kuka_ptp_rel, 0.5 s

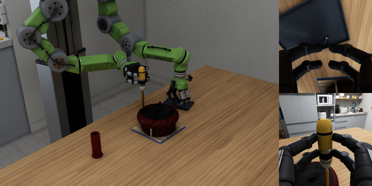R joints -54 -49 75 60 -57 -103 -143, 460 -98 256, 85 -53 0, -53 -85 -1, 22, tips 18 -20 145, 18 18 145, -18 19 144, -18 -19 145. L joints -5 -3 51 45 42 -115 -156, 519 141 29, -3 -7 -100, 94 -33 0, 10, tips 18 13 130, 18 -13 130, -18 -14 130, -18 14 130. Torso joints 732. Base. Camera 1258 -1321 883, -50 75 -43, 84 54 -4

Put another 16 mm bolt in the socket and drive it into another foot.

R: PTP_REL {A1 -0.03, A2 0.21, A3 -0.31, A4 -0.26, A5 0.00, A6 -0.04, A7 0.38}
R: GRIP(7.6)
L: GRIP(9.6)
